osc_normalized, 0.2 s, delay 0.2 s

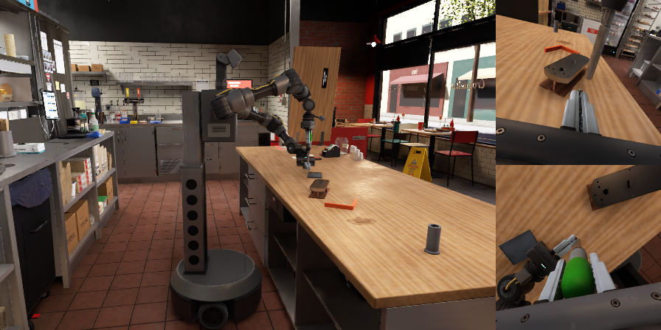R 556 41 1021, 3 -1 -100, -42 -91 0, 35. L 562 58 856, 0 -97 -23, -100 0 0, 2. Base. Camera 177 -1950 1272, 1 98 -19, 100 -1 0

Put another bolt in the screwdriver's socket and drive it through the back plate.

[0.000, 0.000, 0.000, 0.000, 0.000, 0.000, 1.00, -0.003, -0.004, -0.004, 0.000, 0.000, 0.000, 1.00, 0.000, 0.000, 0.000]
